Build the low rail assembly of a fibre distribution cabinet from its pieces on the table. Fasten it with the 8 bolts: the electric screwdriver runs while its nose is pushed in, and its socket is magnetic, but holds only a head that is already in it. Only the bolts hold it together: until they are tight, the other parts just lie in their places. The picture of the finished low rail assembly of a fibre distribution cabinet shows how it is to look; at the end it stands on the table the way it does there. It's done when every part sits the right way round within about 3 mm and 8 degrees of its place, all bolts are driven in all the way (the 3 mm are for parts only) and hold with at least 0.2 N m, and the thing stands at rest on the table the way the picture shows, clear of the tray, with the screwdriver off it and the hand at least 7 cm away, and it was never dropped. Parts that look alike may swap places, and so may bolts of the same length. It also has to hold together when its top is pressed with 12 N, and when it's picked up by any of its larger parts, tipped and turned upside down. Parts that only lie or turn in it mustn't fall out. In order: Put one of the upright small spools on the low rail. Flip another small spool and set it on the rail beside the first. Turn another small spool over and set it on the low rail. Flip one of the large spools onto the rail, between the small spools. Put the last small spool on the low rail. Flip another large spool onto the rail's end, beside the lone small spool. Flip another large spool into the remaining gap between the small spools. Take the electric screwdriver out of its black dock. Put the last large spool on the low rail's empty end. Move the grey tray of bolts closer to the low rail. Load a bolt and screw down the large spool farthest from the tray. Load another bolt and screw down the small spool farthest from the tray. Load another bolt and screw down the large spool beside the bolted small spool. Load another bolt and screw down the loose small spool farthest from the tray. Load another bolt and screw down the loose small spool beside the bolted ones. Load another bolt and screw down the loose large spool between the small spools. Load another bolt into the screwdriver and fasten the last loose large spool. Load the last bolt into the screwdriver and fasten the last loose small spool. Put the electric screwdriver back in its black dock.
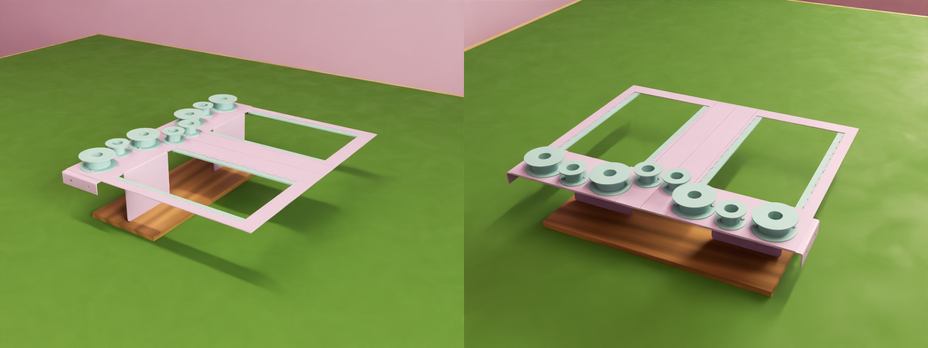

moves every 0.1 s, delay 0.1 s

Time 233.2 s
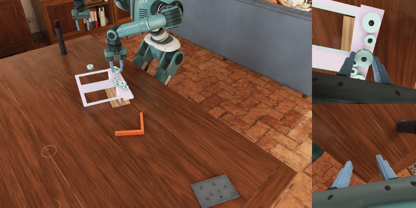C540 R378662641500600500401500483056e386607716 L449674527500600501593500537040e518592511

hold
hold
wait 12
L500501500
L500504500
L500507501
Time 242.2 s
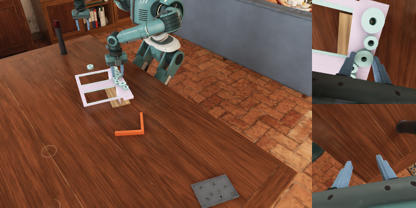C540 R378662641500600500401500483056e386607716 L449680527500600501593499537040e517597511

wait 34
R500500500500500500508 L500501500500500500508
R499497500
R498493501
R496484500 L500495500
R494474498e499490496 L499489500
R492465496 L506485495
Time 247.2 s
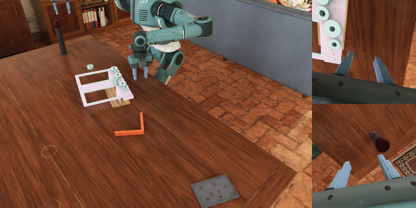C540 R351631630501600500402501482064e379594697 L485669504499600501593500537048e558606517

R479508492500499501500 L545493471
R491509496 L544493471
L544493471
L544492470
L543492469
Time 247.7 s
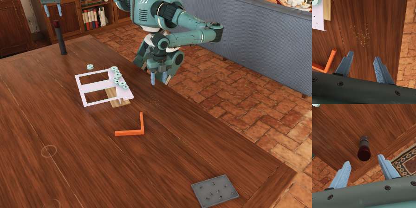C540 R340634626501600500402501481064e377594689 L508665488499600501593500536048e573615525

L540493471
L537494475
L528495482
L518496487
L509498493
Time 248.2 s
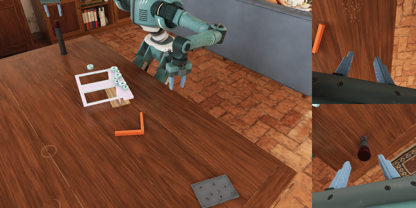C540 R340634626500600500402500481064e377594690 L528662474499600501593500537048e577618529

L503499497
hold
L500500500
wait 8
R501504500
R501509500
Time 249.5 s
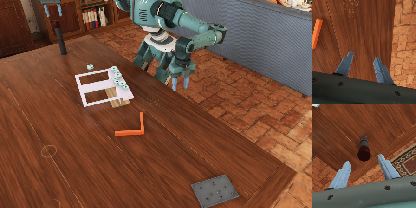C540 R340634626500600500402500481064e377594690 L530661472500600501593500537048e577618529

R500518501
R500525501
R500532500
R500534499e499509503
R500534500
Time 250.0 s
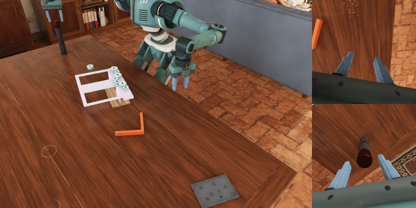C540 R340644626500600500402500482064e376598691 L530661472500600501593500537048e577618529

R500530501
R500522501
R500512500
R500505499
hold
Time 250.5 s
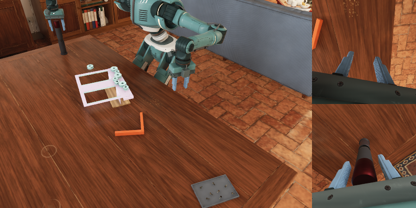C540 R340657626501600500402500481064e376602692 L530661472500600501593500537048e577618529

R500500500
R500499500500500500460
R500499500500500500460
R500500500500500500460
R500500500500500500460
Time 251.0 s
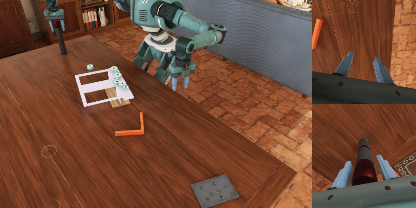C540 R340658626500600500402500481052e376602692 L530661472500600501593500537048e577618529

R500500501500500500460
R501500501500500500490
R501500501500500499490
R500500500501500499490
hold
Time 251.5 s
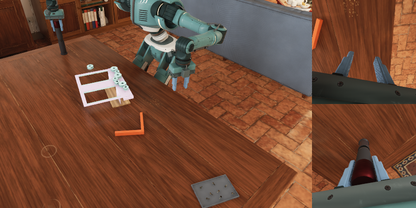C540 R340658626500600499402500481038e376602693 L530661472500600501593500537048e577618529

hold
R501500501
hold
hold
hold
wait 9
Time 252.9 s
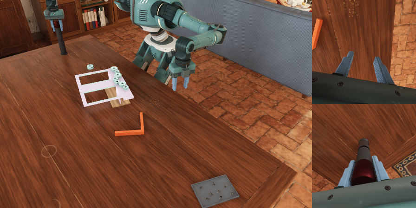C540 R340658626500600499402500481038e376602692 L530661472500600501593500537048e577618529

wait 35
L500500500500500500508
R501497501 L497500502
R501493501 L493500506500501500500
R501483501 L486501513499502500500
R500473500 L479502520499503500500
R499462499 L472503527498505501500
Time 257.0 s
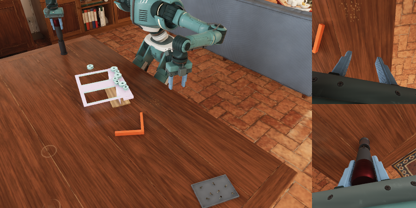C540 R340654626501600500402501482038e376601692 L526662476500600500594500535056e577618529

R499456499 L466504532498506501500
R499454500e503482496 L463505535498506501500
R500457499 L460506535499506501500
R500466499 L460507534499506501500
R501477500 L461506535498506500500
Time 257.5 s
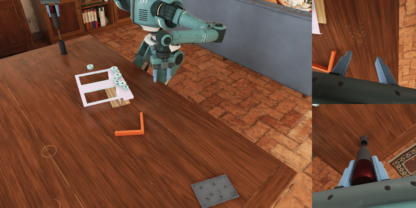C540 R340632626501600500402501481038e377594690 L507664493499600496597502525056e576616528

R501487501 L461505536498507501500
L462504536498507501500
L462505536498506501500e472481482
L460506536498506501500
L460506536499506501500e458475481
